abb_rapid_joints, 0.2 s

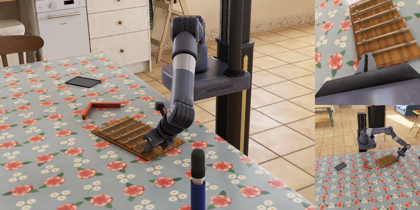R joints -58 81 36 -31 92 137, 448 399 27, 21 -64 -74, -95 -31 0, 6. Torso joints 499. Base. Camera 1000 1652 773, -39 -83 -40, -90 44 -3
MoveAbsJ [-57.6,81.5,36.4,-30.9,91.8,137.1], vmax, fine, tool0;
g_MoveTo 5.9;
Set_torso [499.0];
Set_base [0.0,0.0,0.0];

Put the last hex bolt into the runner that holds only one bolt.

MoveAbsJ [-57.6,81.4,36.6,-30.7,91.4,137.1], vmax, fine, tool0;
g_MoveTo 0.0;
